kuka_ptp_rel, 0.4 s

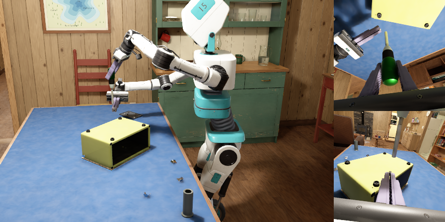R joints 56 14 -44 47 117 -72 94, 598 33 199, 0 97 -25, 100 1 2, 2. L joints 114 24 -91 83 88 -78 45, 609 67 400, 52 -15 -84, 26 96 0, 38. Torso joints 367. Base. Camera 288 1880 829, 0 -95 -33, -100 -1 1

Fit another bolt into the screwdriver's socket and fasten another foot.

R: PTP_REL {A1 -0.68, A2 -4.53, A3 2.46, A4 -5.22, A5 2.67, A6 -0.20, A7 -3.75}
R: GRIP(3.8)
L: GRIP(0.5)
